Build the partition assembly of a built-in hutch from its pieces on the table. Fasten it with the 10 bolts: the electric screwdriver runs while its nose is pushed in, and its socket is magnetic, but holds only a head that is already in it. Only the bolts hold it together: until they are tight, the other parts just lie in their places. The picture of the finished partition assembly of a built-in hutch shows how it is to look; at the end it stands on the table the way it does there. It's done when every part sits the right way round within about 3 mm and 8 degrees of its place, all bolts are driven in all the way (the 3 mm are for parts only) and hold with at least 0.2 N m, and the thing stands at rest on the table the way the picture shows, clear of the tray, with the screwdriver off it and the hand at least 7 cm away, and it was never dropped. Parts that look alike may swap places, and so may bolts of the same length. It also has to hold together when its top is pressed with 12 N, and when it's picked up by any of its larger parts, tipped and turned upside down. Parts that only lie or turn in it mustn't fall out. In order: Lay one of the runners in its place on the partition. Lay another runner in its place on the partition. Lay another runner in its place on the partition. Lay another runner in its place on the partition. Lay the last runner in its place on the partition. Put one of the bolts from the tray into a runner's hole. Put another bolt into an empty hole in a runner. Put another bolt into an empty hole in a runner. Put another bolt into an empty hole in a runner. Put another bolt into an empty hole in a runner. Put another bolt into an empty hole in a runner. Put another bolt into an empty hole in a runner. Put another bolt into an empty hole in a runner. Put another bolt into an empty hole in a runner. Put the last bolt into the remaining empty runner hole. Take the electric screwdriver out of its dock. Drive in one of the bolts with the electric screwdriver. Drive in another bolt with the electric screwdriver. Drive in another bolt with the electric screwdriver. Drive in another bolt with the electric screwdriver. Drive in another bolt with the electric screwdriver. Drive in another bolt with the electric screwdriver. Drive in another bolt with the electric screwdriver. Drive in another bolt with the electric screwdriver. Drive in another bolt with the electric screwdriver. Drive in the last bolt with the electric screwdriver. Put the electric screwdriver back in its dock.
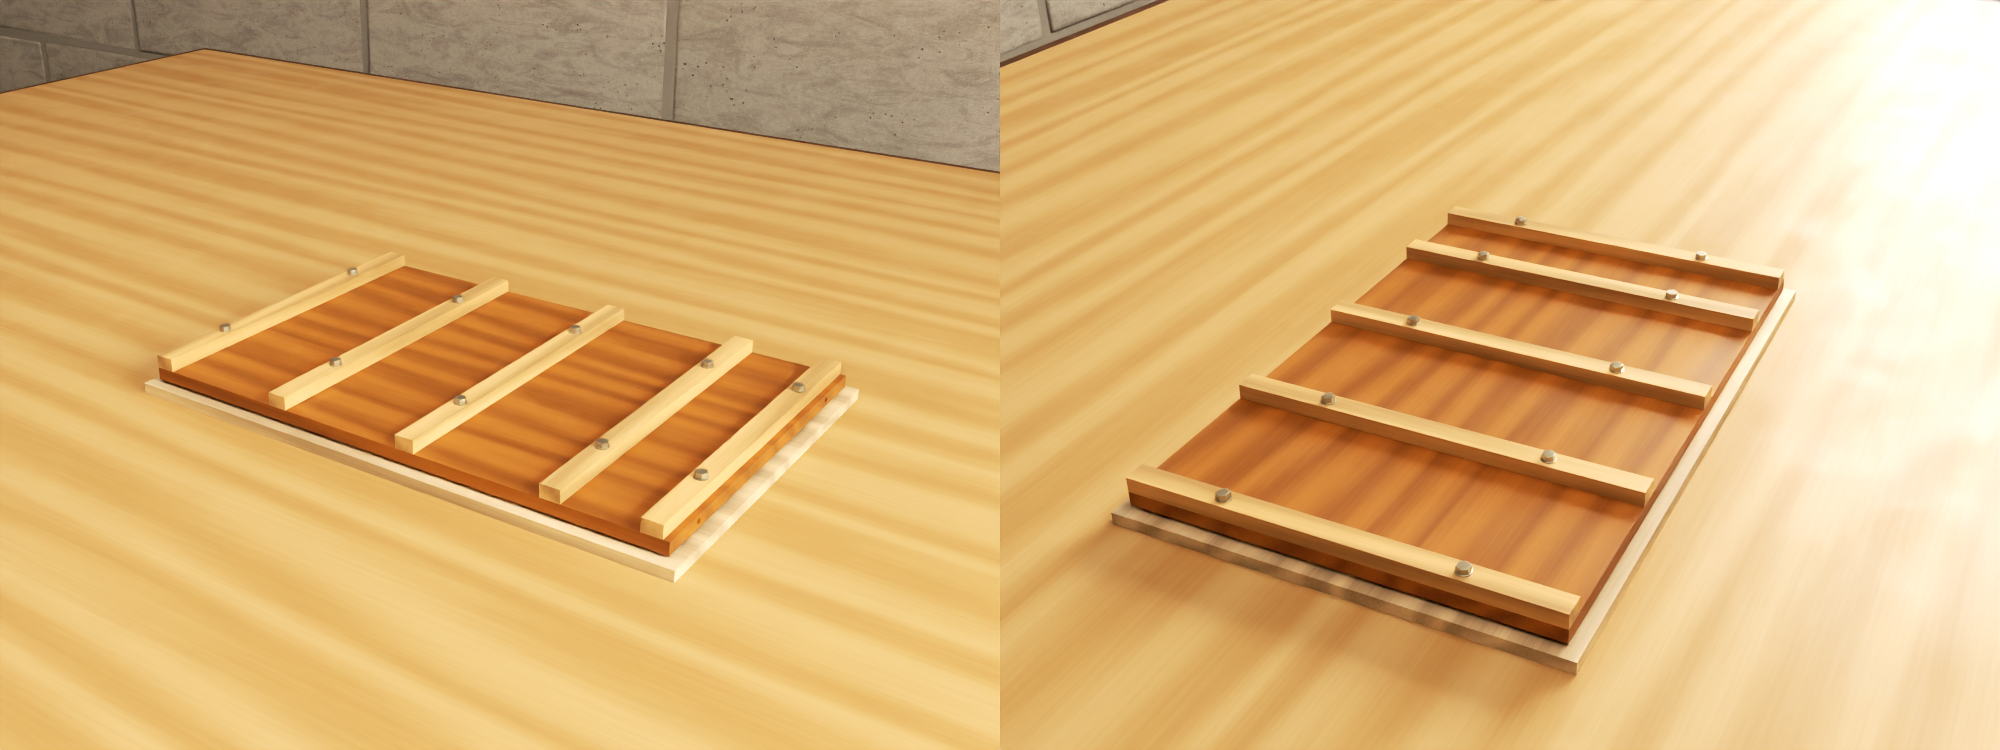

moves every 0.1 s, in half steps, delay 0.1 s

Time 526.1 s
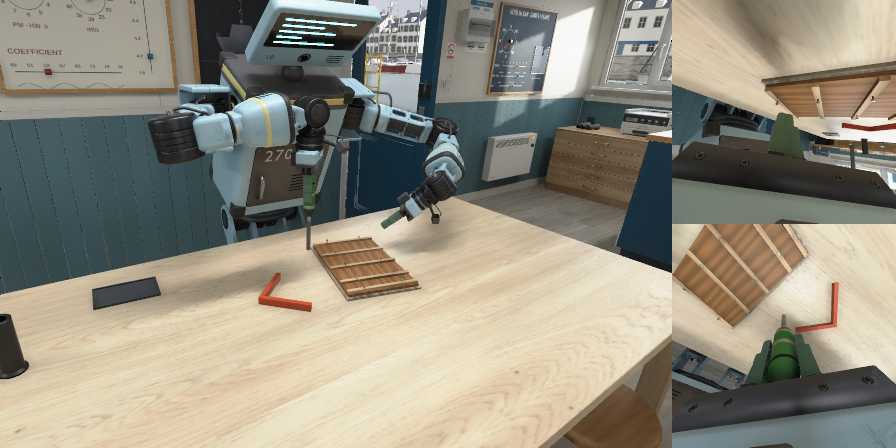C521 R482583502499600499485499401029e415539465 L537621554426567510481494402000e592558620

R562508583501512498500 L466544495506500501500
R562506583500512500500 L485536499
R561508585500514500500 L496528500502500501500
R560508587501514498500 L498516499
R558506586501512498500 L500508500
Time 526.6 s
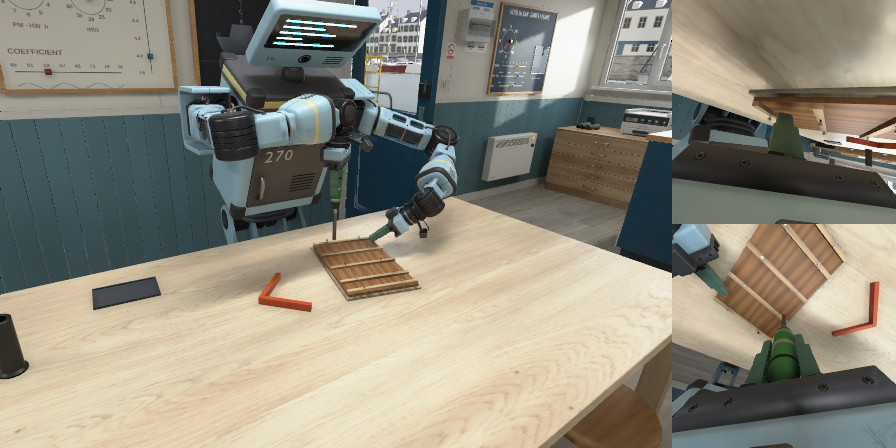C521 R499586525499600499473499404029e443538473 L528631552425565515481501402000e591564611

R558506586500512500500 L500508500
R557508588500514500500e582494562 L500510500
R556514587500514500500 L500510500
R549518578501512498500 L502508501
R536520560501508498500 L500510500
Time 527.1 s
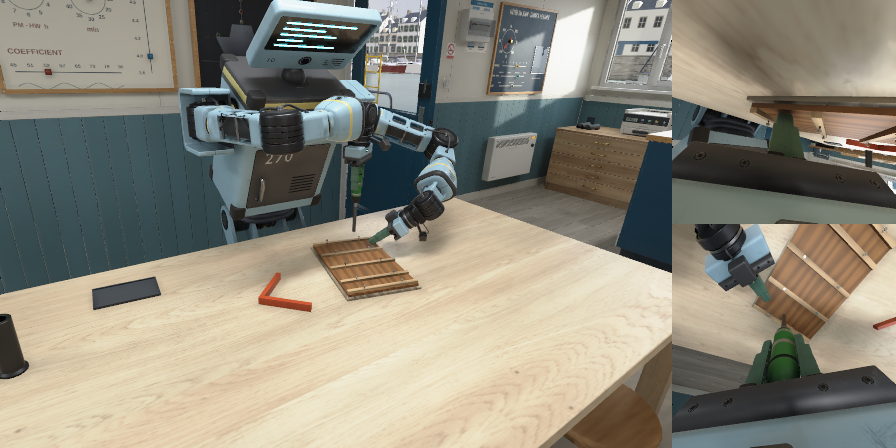C521 R515589549499600499461499408029e466538489 L528634552425564515481501402000e591566611

R521524541501506498500 L500512500
R512524520
R504522505500500500500
R501514498
R501506498
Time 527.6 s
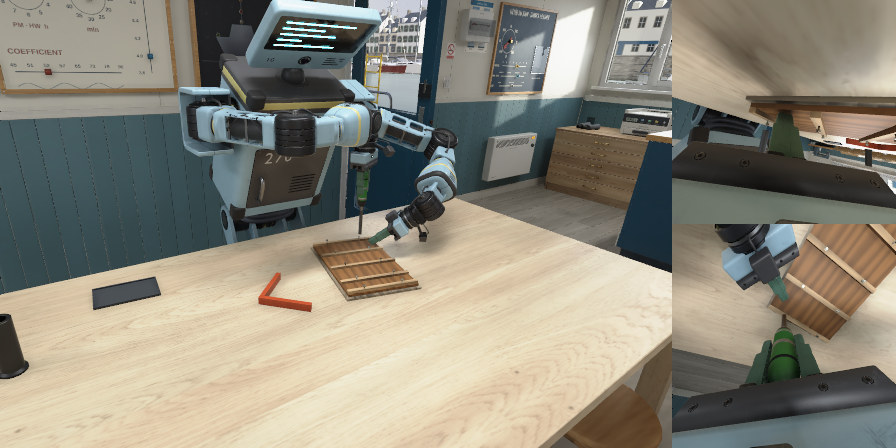C521 R520596558500600499456499410029e473541497 L528634552424564515481501402000e591566611

hold
R501498498
hold
hold
hold
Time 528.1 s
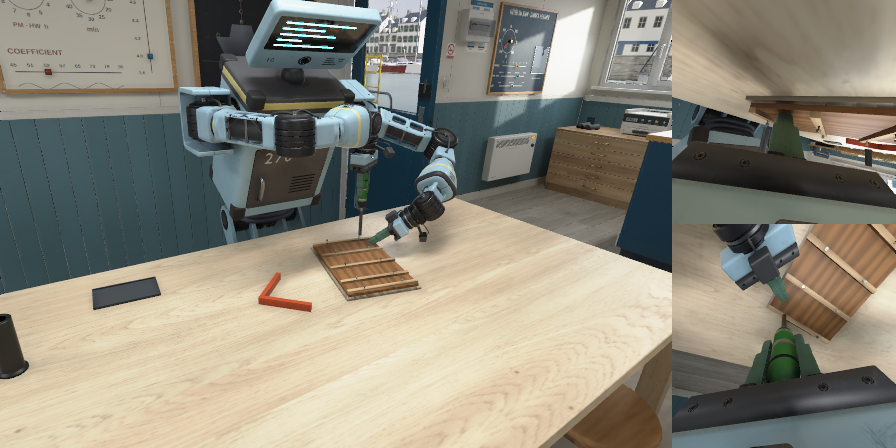C521 R520596558500600499456499410029e473542497 L528634552424564515481501402000e591566611

hold
hold
hold
hold
hold
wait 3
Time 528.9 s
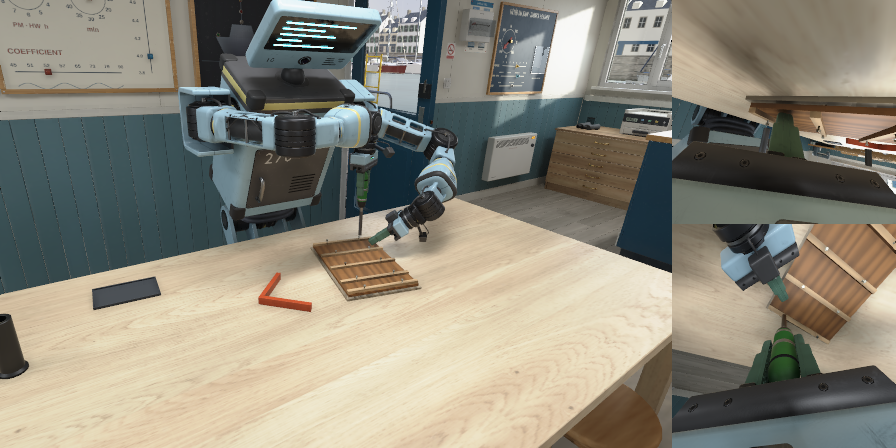C521 R520596558500600499456499410029e473541497 L528634552424564515481501402000e591566611

hold
hold
hold
hold
hold
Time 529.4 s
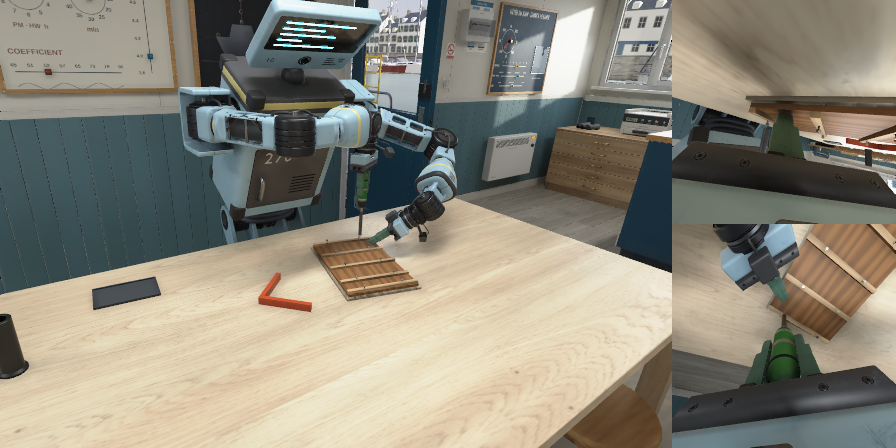C521 R520596558500600499456499410029e473541497 L528634552424564515481501402000e591566611

hold
hold
hold
hold
hold
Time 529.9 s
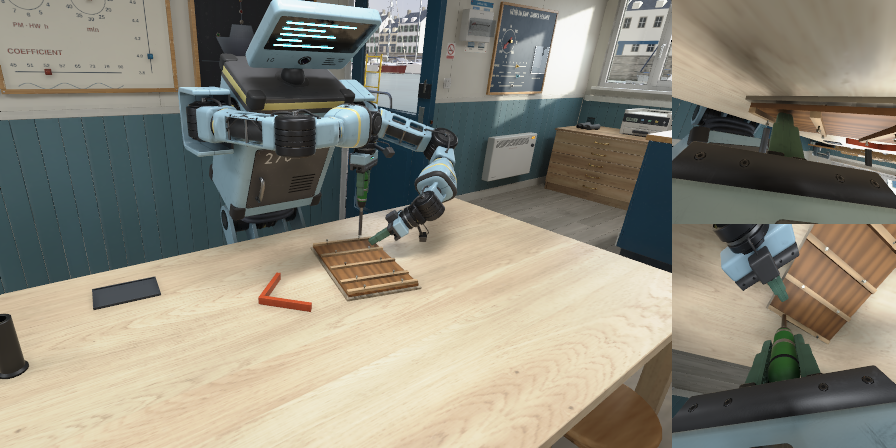C521 R520596558500600499456499410029e473541497 L528634552424564515481501402000e591566611

hold
hold
hold
hold
hold
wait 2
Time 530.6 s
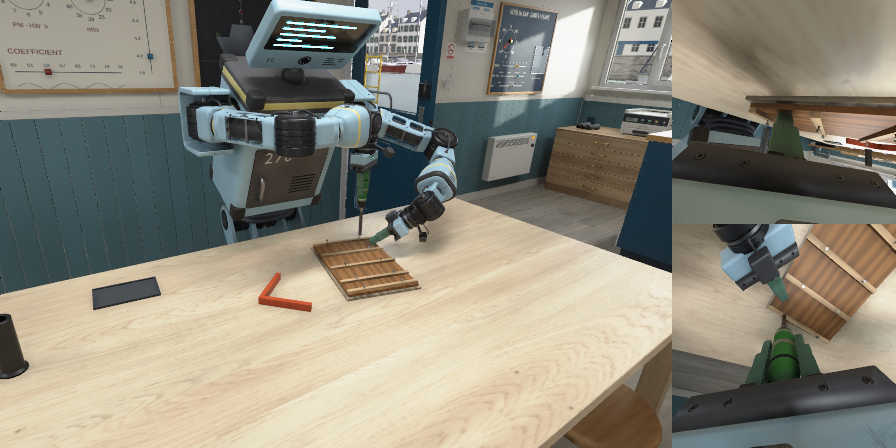C521 R520596558500600499456499410029e473541497 L528634552424564515481501402000e591566611

hold
hold
hold
hold
hold
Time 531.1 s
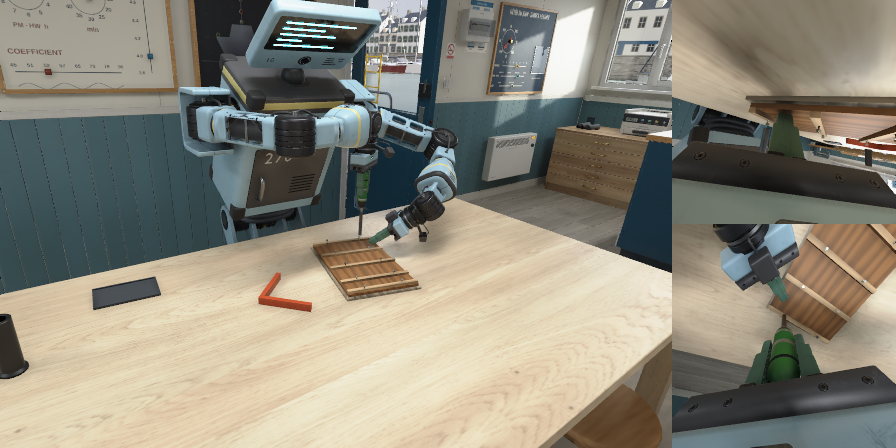C521 R520596558500600499456499410029e473541497 L528634552424564515481501402000e591566611

hold
hold
hold
hold
hold
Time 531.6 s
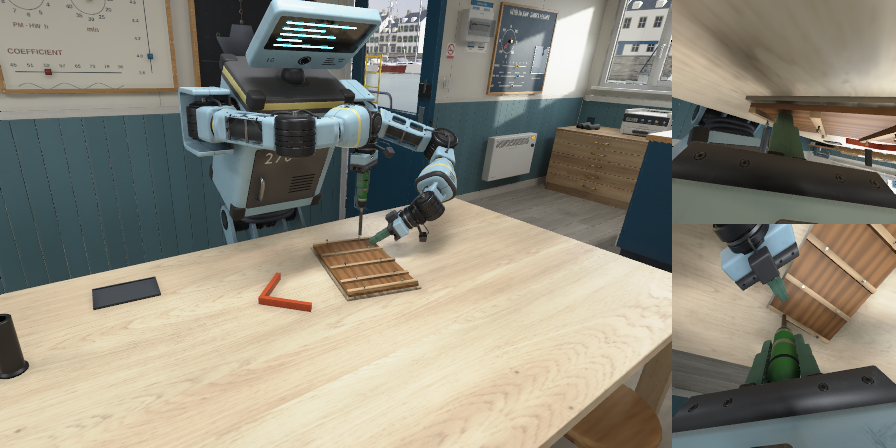C521 R520596558500600499456499410029e473541497 L528634552424564515481501402000e591566611

hold
hold
hold
hold
R499502502
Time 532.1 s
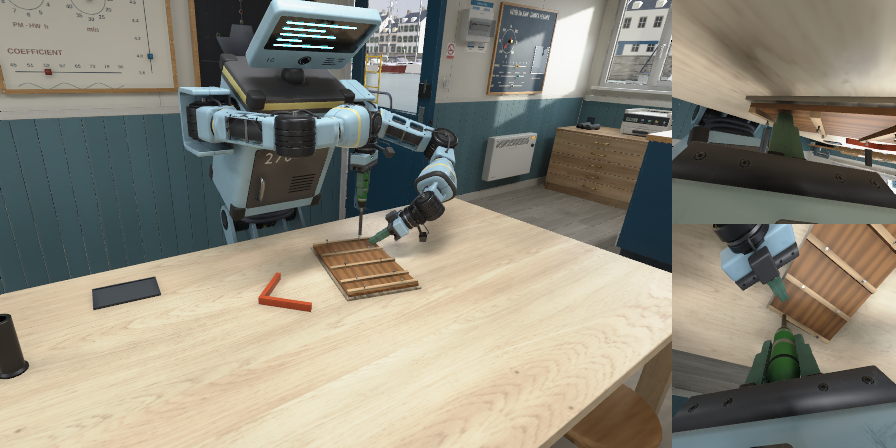C521 R520596558500600499456499410029e473541497 L528634552424564515481501402000e591566611

R496504503
R496504503
R500504500
R500504500
R502502501
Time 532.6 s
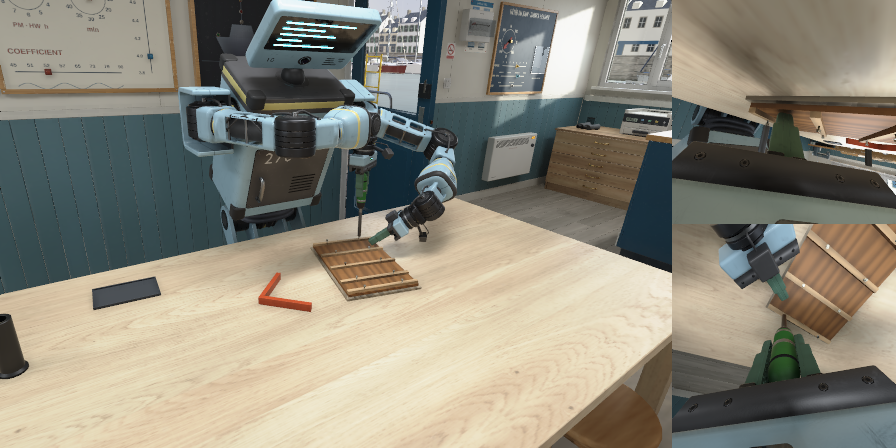C521 R520597559500600499456499410029e473542497 L528634552424564515481501402000e591566611

hold
hold
R499500502
R497500501
R496500498
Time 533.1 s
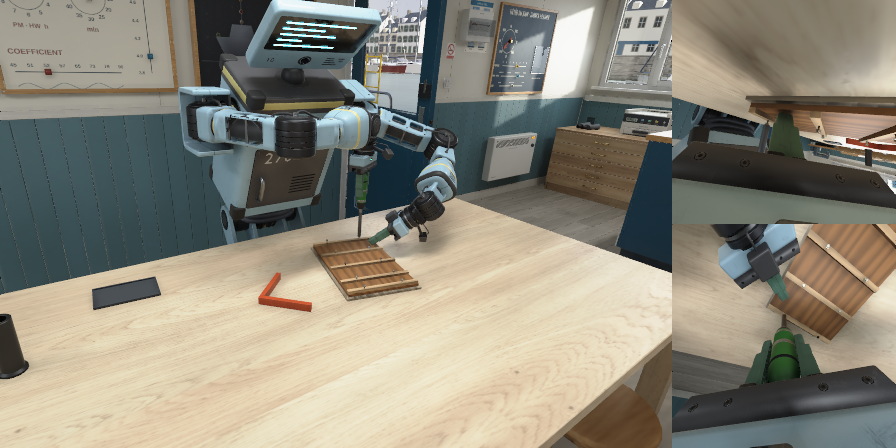C521 R520597559500600499456499410029e473542497 L528634552424564515481501402000e591566611

R497500496
R500500496
R503500495
R505500496
R505500498
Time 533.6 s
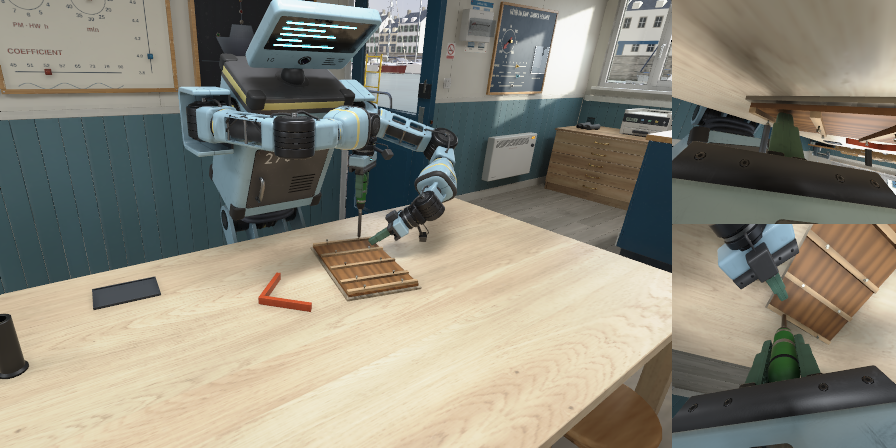C521 R520597558500600500457500410029e473542497 L528634552424564515481501402000e591566611

R505500503
hold
R501500503
R498500504
hold
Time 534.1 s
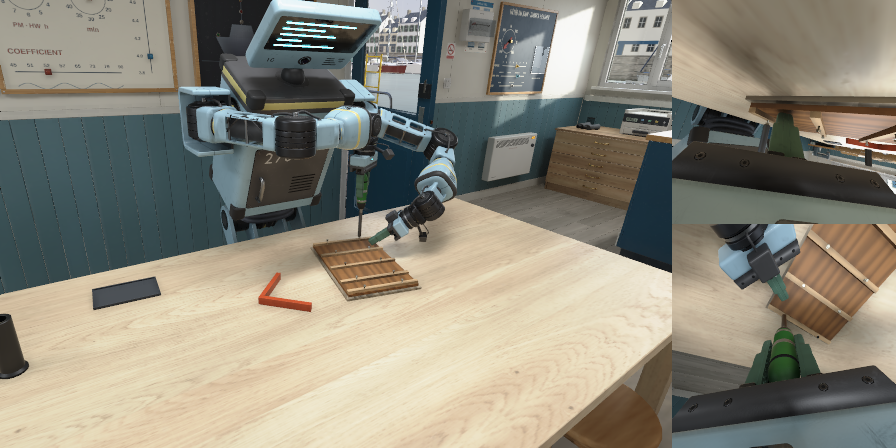C521 R520597559500600499456499410029e473542497 L528634552424564515481501402000e591566611

R498500499
hold
R500500496
hold
hold
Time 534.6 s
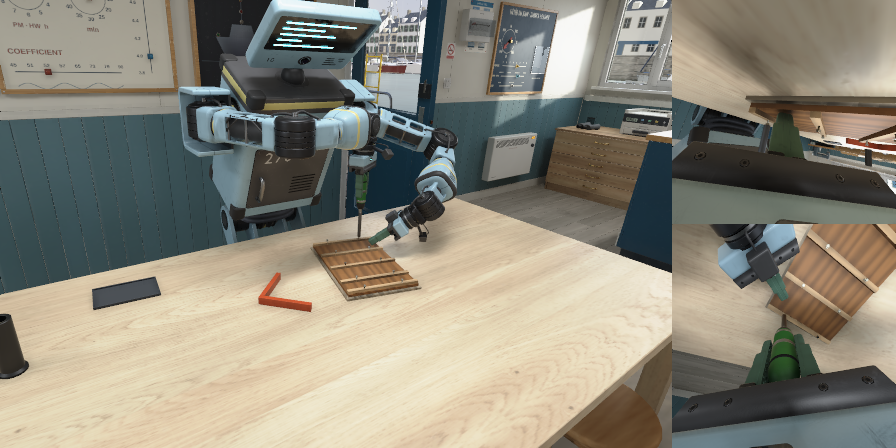C521 R520597559500600499457499410029e473542497 L528634552424564515481501402000e591566611

hold
hold
R502498501
hold
hold
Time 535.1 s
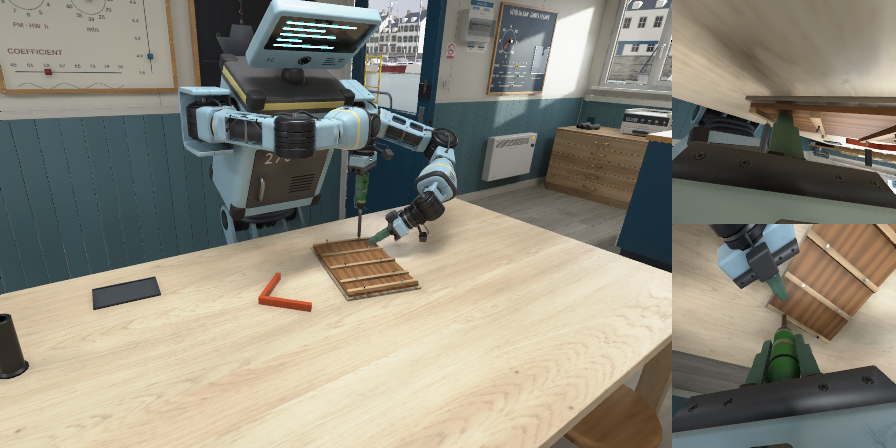C521 R520597559500600499457499410029e473542497 L528634552424564515481501402000e591566611

hold
hold
hold
hold
hold
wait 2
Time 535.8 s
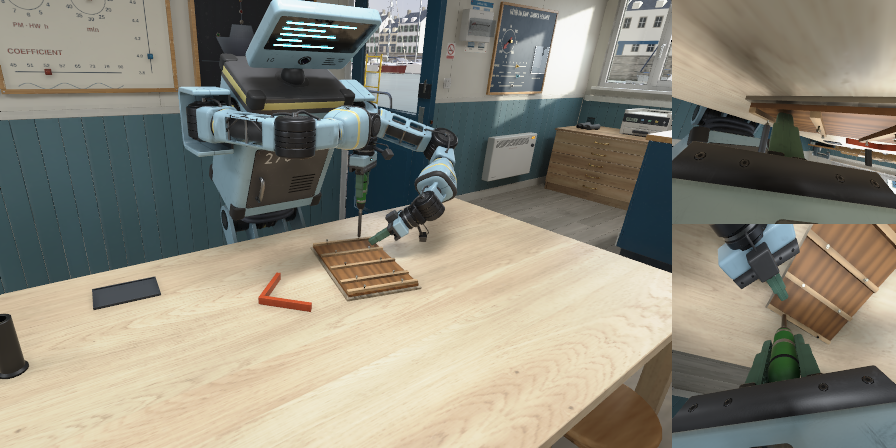C521 R520597559500600499456499410029e473542497 L528634552424564515481501402000e591566611

hold
hold
hold
hold
hold
hold
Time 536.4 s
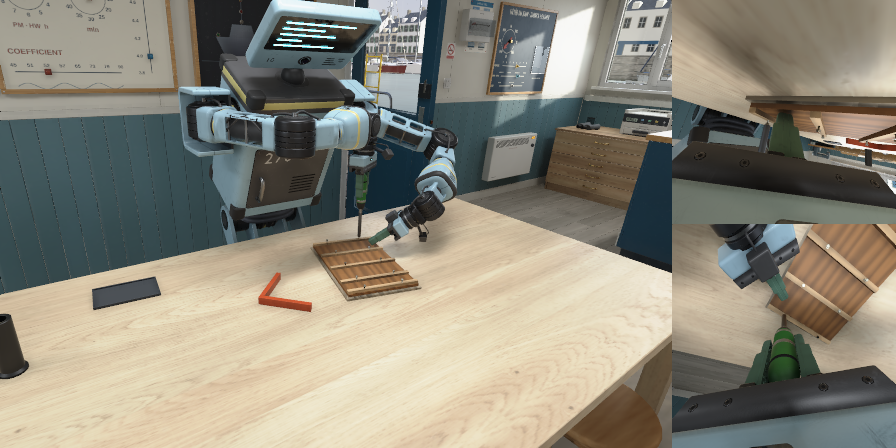C521 R520597559500600499456499410029e473542497 L528634552424564515481501402000e591566611

R501500498
R501504498
R501506498
R500506500
R500508500
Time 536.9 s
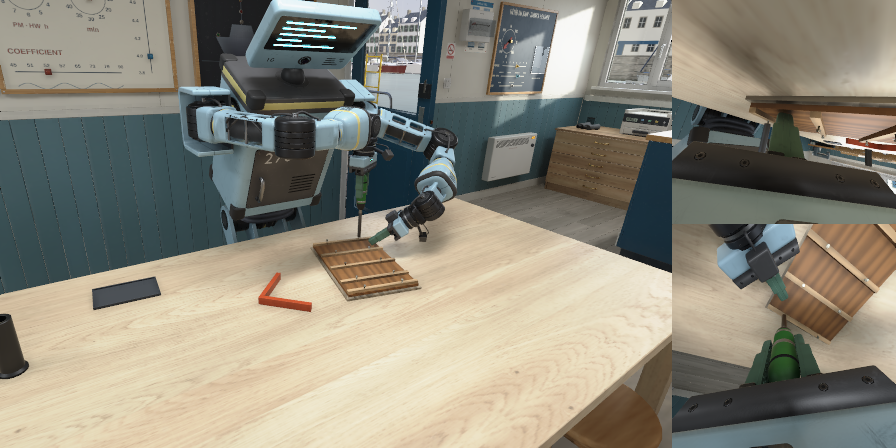C521 R520598559500600500457500410029e473543497 L528634552424564515481501402000e591566611

R500510500
R501512498
R503512499
hold
hold
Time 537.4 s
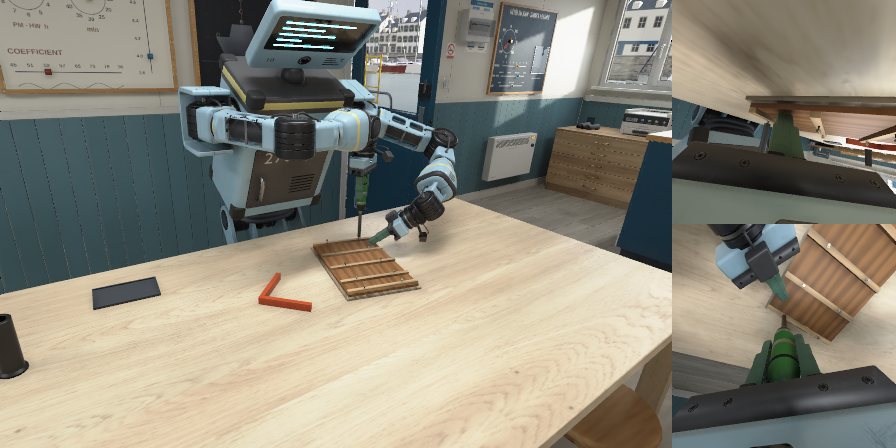C521 R520599559500600500457499410029e473543497 L528634552425564515481501402000e591566611

hold
hold
hold
hold
R502510501
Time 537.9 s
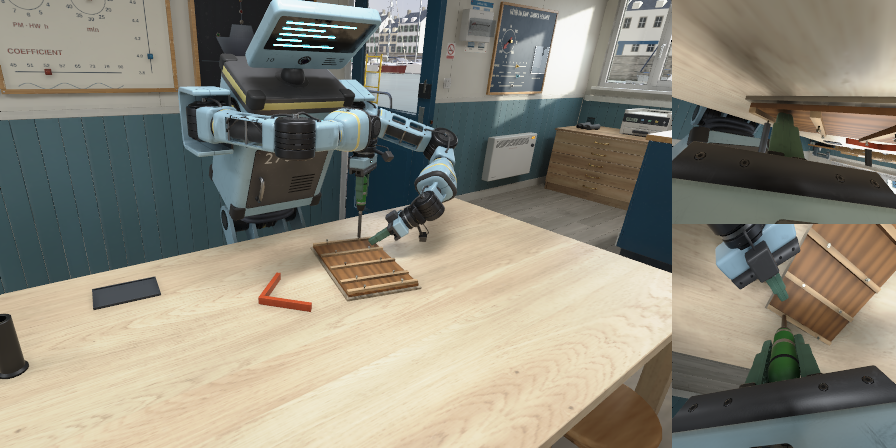C521 R520599559500600499457499410029e473543497 L528634552424564515481501402000e591566611

hold
hold
R501508498
hold
hold
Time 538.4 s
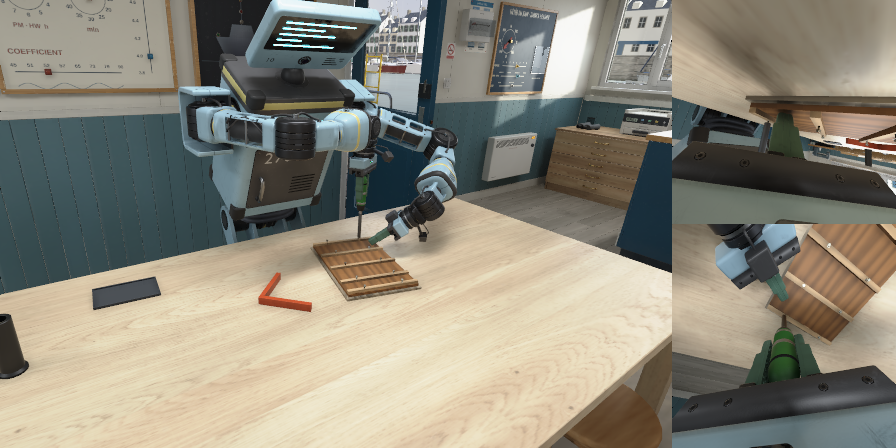C521 R520599559500600499457499410029e473543497 L528634552424564515481501402000e591566611

R500508500
hold
hold
R501510498
hold
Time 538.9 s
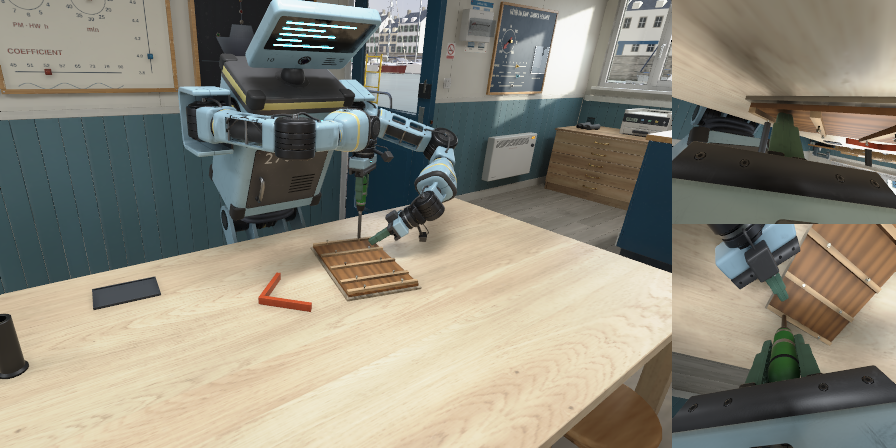C521 R520599559500600499457499410029e473543497 L528634552424564515481501402000e591566611

hold
hold
hold
hold
hold
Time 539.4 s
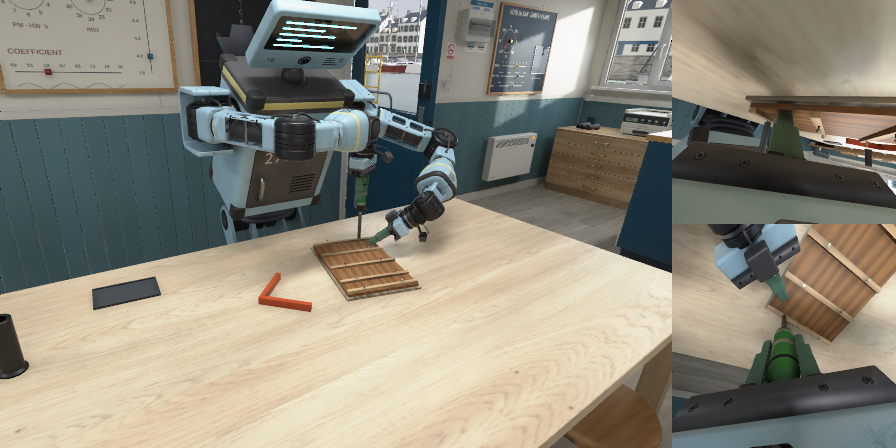C521 R520599559500600499457499410029e473543497 L528634552424564515481501402000e591566611

hold
R500510500
hold
hold
hold
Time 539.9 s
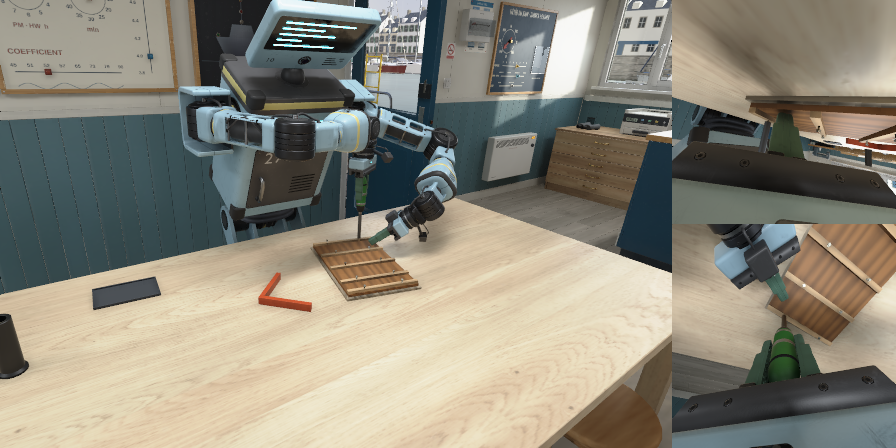C521 R520600559500600499456499410029e473543497 L528634552425564515481501402000e591566611

hold
hold
hold
hold
R502510501
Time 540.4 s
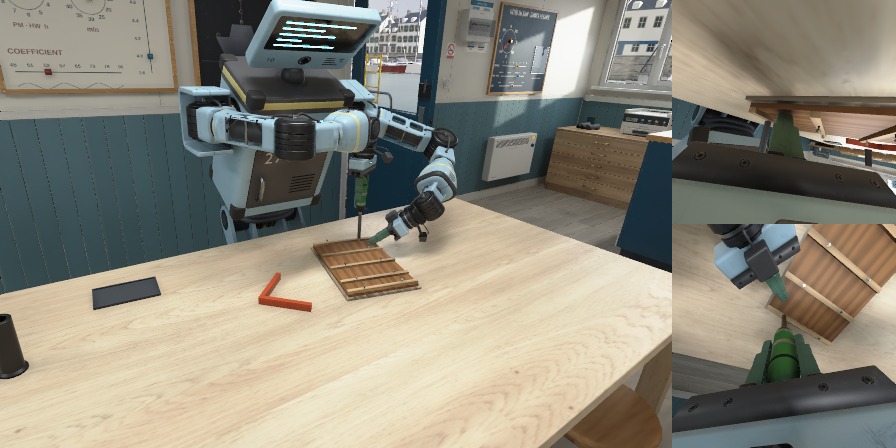C521 R520600559500600499456499410029e473543497 L528634552424564515481501402000e591566611

hold
R501508498
hold
hold
hold
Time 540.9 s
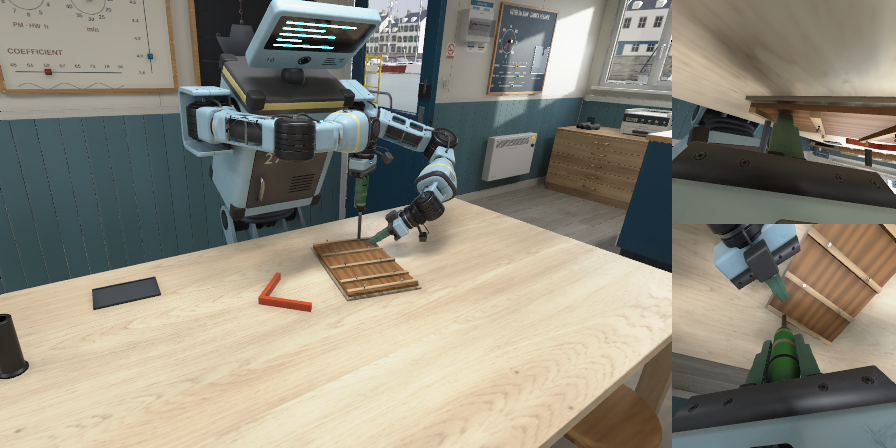C521 R520600559500600499457499410029e473544497 L528634552425564515481501402000e591566611

R501510498
R503510499
hold
hold
R500510500
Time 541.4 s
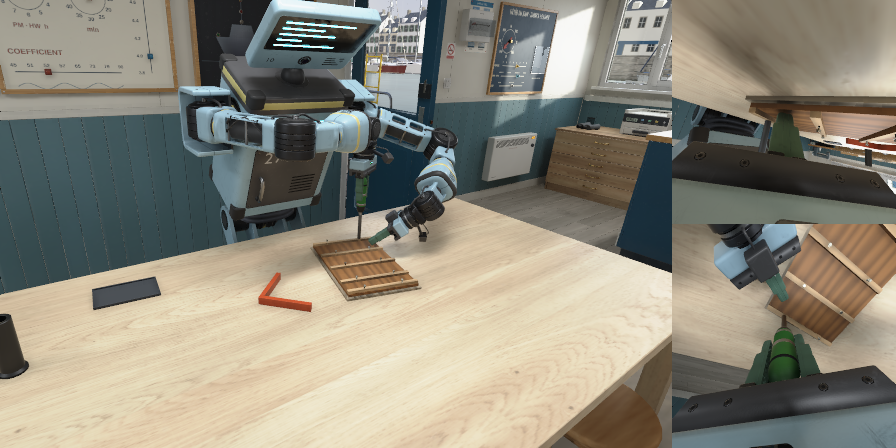C521 R520600559500600499457499410029e473544497 L528634552425564515481501402000e591566611

hold
hold
hold
hold
hold
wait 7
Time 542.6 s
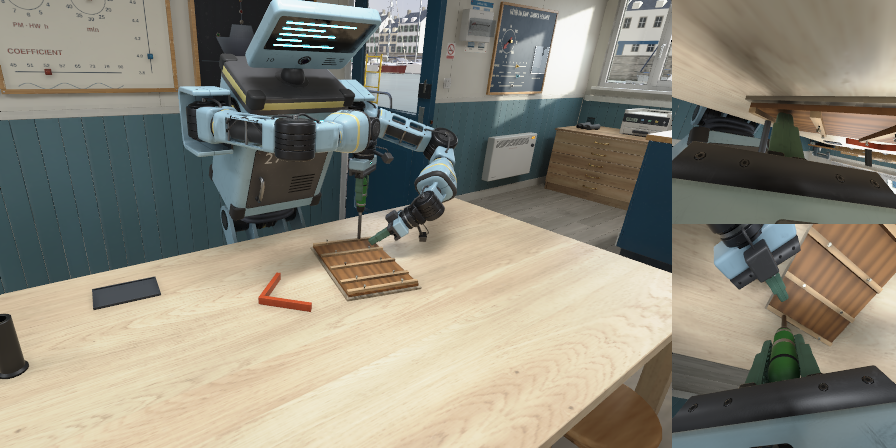C521 R520600559500600499457499410030e473544497 L528634552425564515481501402000e591566611

hold
hold
hold
hold
hold
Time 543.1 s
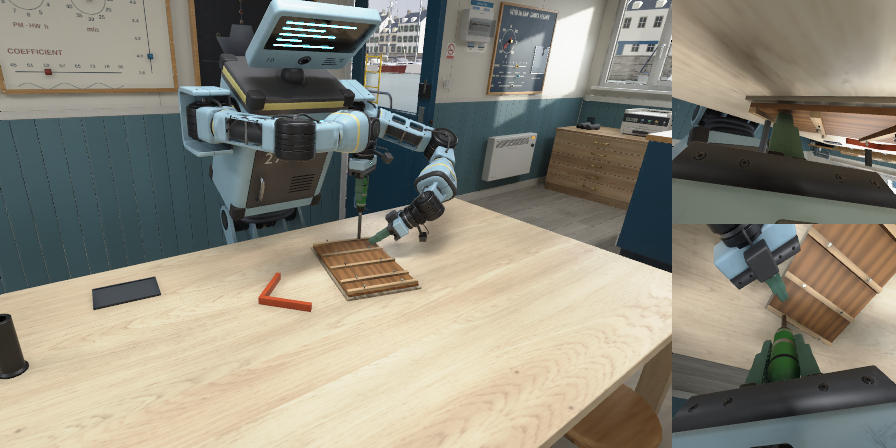C521 R520600559500600499457499410030e473544497 L528634552425564515481501402000e591566611

hold
hold
hold
hold
hold
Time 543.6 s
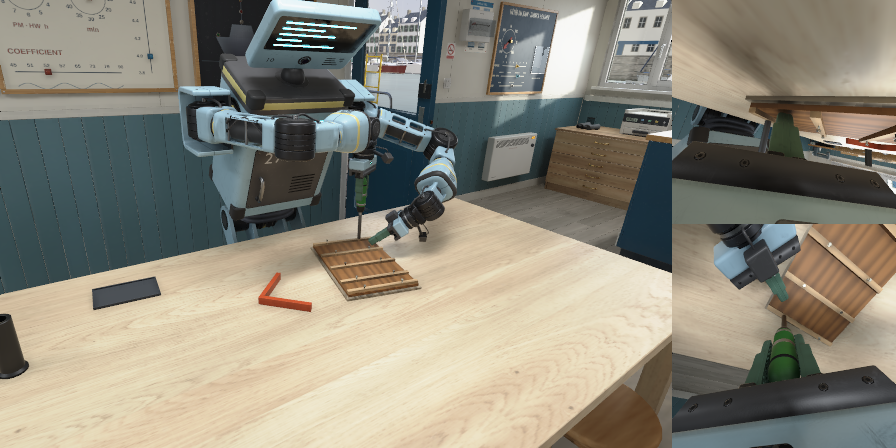C521 R520600559500600499457499410030e473544497 L528634552425564515481501402000e591566611

hold
hold
hold
hold
hold
hold
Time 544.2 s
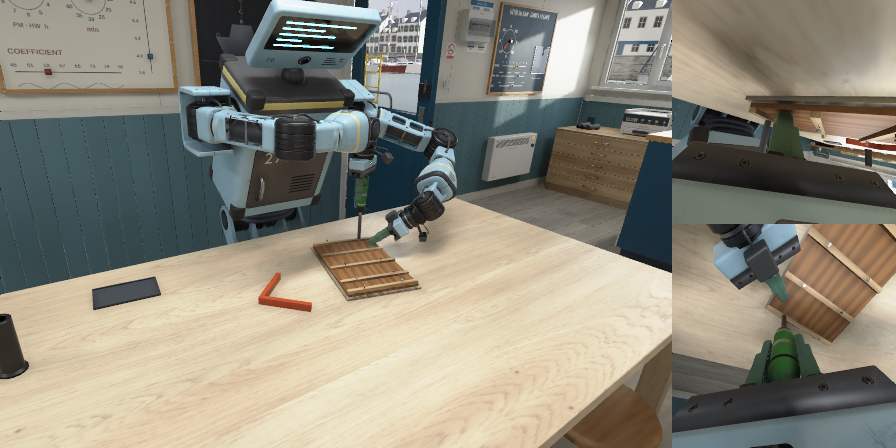C521 R520600559500600499457499410030e473544497 L528634552425564515481501402000e591566611

hold
hold
hold
hold
hold
hold
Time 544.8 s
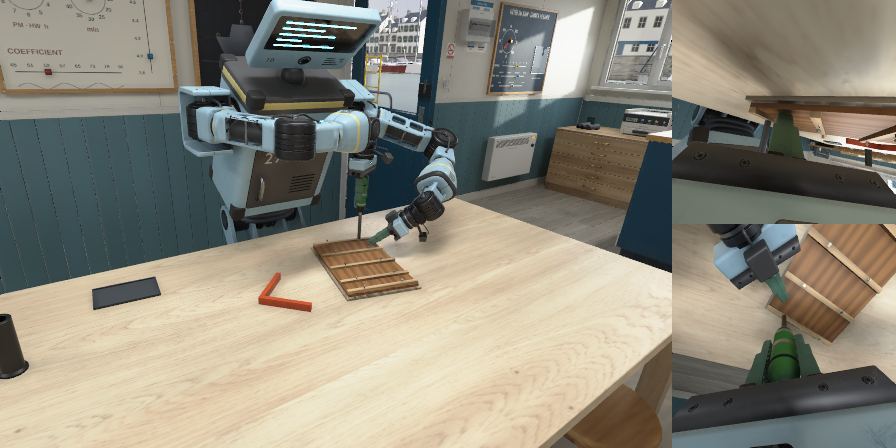C521 R520600559500600499456499410030e473544497 L528634552425564515481501402000e591566611

hold
hold
hold
hold
hold
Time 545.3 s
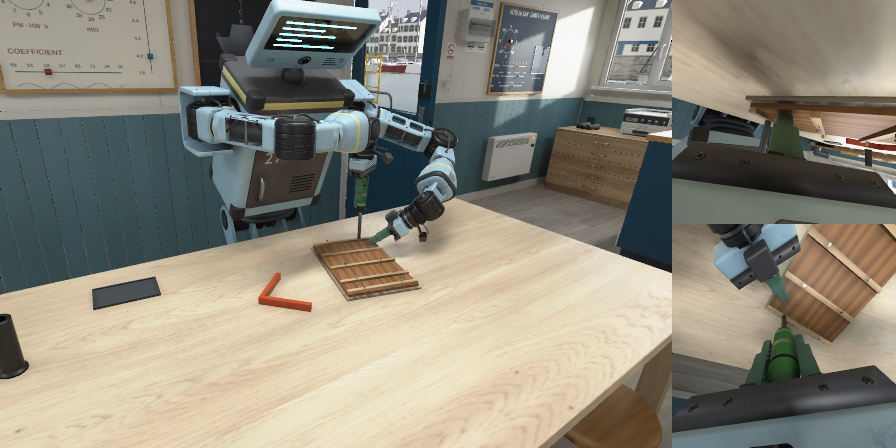C521 R520600559500600499456499410029e473544497 L528634552425564515481501402000e591566611

hold
hold
hold
hold
hold
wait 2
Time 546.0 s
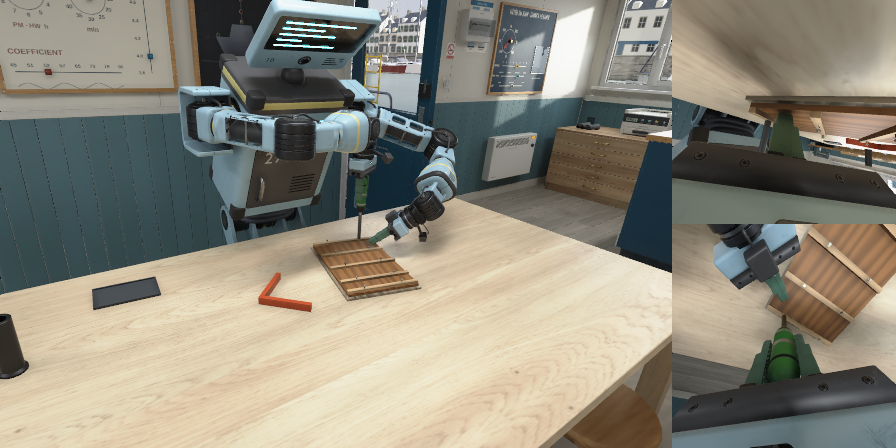C521 R520600559500600499456499410029e473544497 L528634552425564515481501402000e591566611

R501506498
R501502498
R500492500
R500480500
R500472500
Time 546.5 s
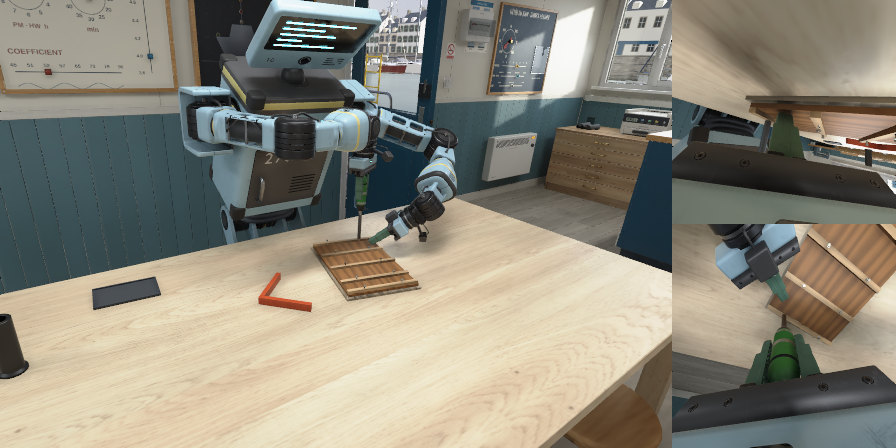C521 R520599559500600499456499410029e473543497 L528634552424564515481501402000e591566611

R497470496
R483480493
R465490488
R445496480
R429500471
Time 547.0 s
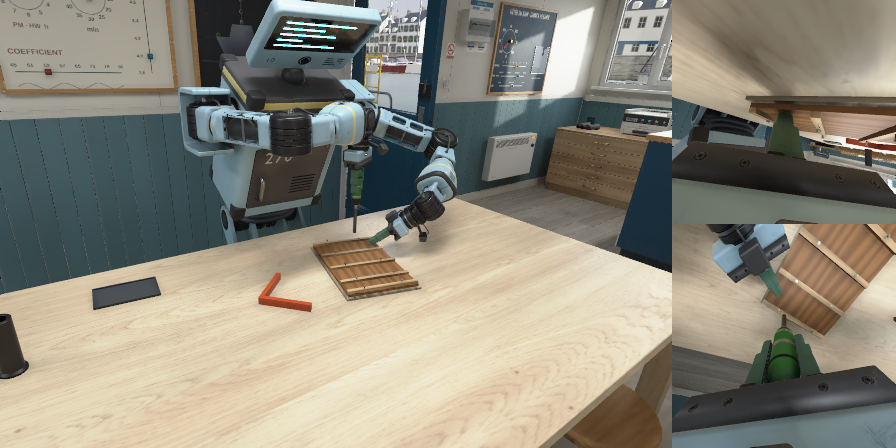C521 R516593557500600499457499410029e471540494 L528634552424564515481501402000e591566611

R423506470
R426510474
R445510480
R466508486
R483506493
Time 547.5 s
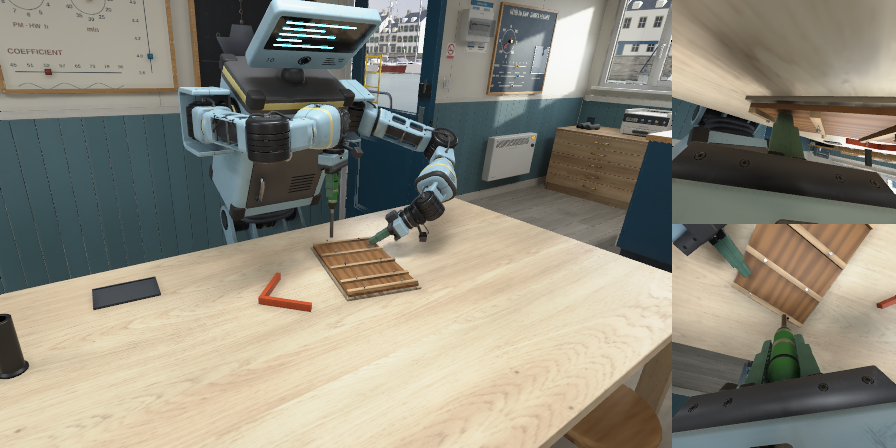C521 R497595550500600499456500410030e459541483 L528634552425564515481501402000e591566611

hold
R500502500
hold
hold
hold
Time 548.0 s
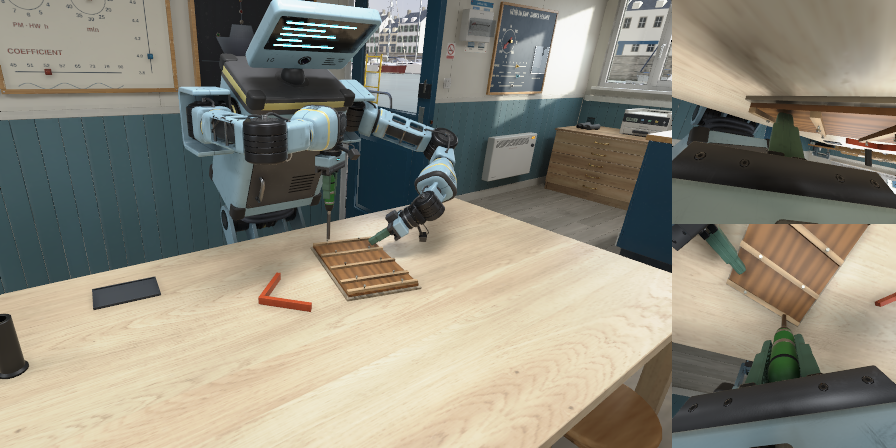C521 R495596549500600499456499410029e458542482 L528634552424564515481501402000e591566611

hold
hold
hold
hold
hold
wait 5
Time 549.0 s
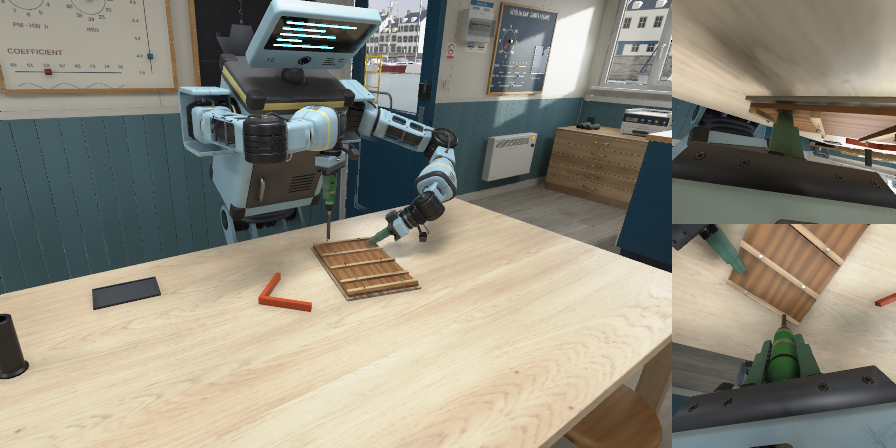C521 R495596549500600499456499410029e458542482 L528634552424564515481501402000e591566611

hold
hold
hold
hold
hold
hold
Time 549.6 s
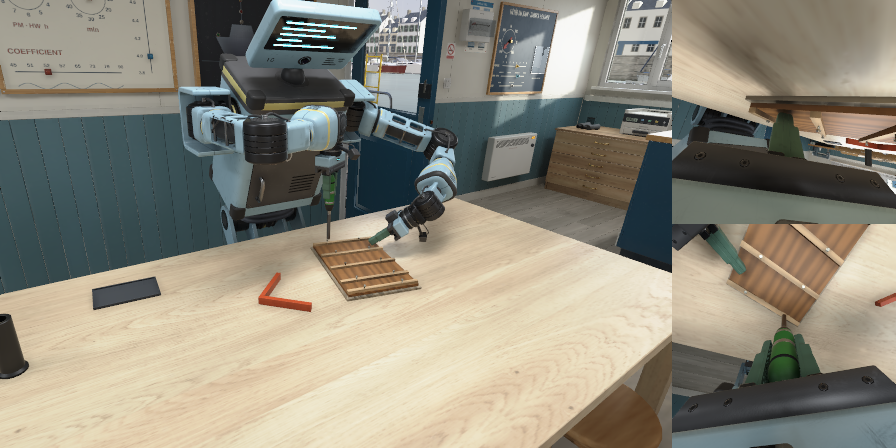C521 R495596549500600499456499410029e458542482 L528634552424564515481501402000e591566611

hold
hold
hold
hold
hold
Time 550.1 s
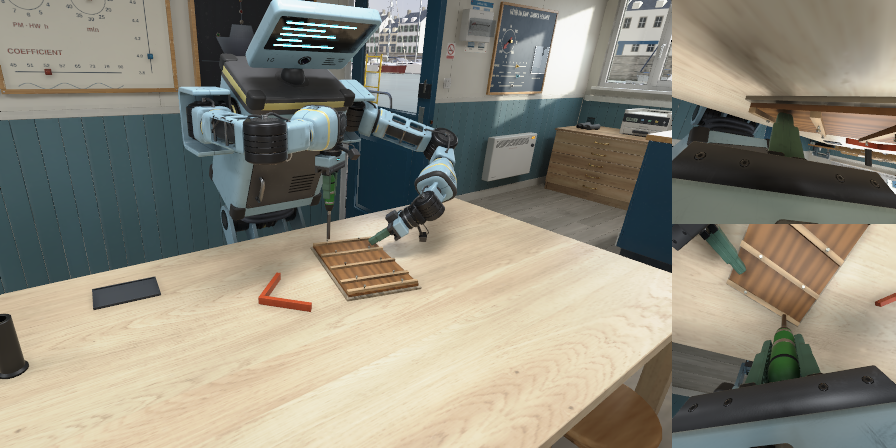C521 R495596549500600499456499410029e458542482 L528634552424564515481501402000e591566611

hold
hold
hold
hold
hold
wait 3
